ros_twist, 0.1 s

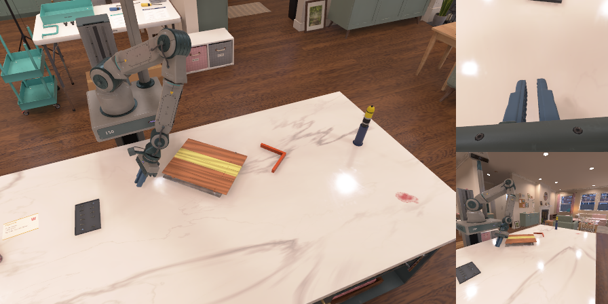R 402 -9 68, 10 -56 -82, -99 -17 0, 12. Base. Camera 1300 31 1047, -66 26 -70, 38 92 -1

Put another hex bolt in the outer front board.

twist: {linear: {x: -0.001, y: -0.223, z: -0.003}, angular: {x: -0.56, y: -0.09, z: -0.10}}
gripper: {position: 0.012}
cmd_vel: {linear: {x: 0.000, y: 0.000}, angular: {z: 0.00}}
